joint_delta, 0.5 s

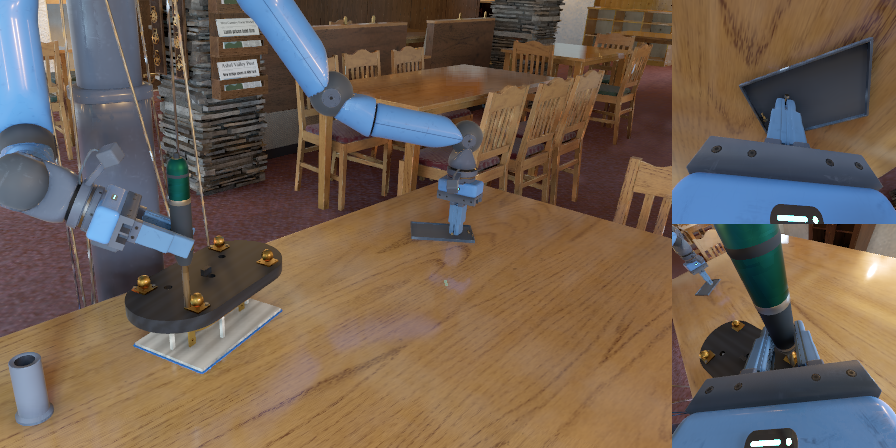R joints 11 2 102 63 -84 109, 527 -106 213, 38 82 -42, 90 -43 -1, 30. L joints 55 28 52 0 -80 55, 379 633 15, 1 0 -100, -94 -33 -1, 2. Torso joints 724. Base. Camera 1291 -403 573, -74 55 -38, 58 81 3

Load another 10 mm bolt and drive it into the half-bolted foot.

R498496506499502496470 L502502491502506498498 B500500500
